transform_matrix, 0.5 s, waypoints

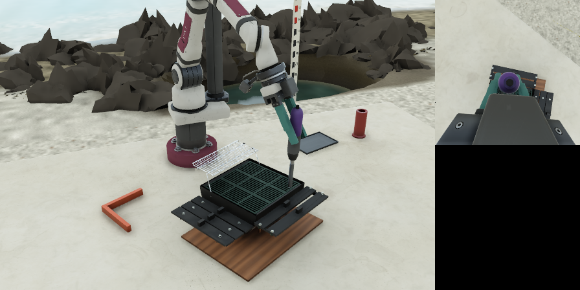R 469 151 273, 37 28 -88, 58 -81 -2, 29. Camera 1349 -300 773, -85 24 -47, 29 96 -3
matrix: 0.723 0.582 0.372 0.469 0.508 -0.813 0.283 0.151 0.467 -0.015 -0.884 0.273; gripper: 0.029

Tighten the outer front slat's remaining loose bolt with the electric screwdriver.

matrix: 0.632 0.687 0.358 0.475 0.591 -0.726 0.351 0.229 0.501 -0.011 -0.865 0.263; gripper: 0.000
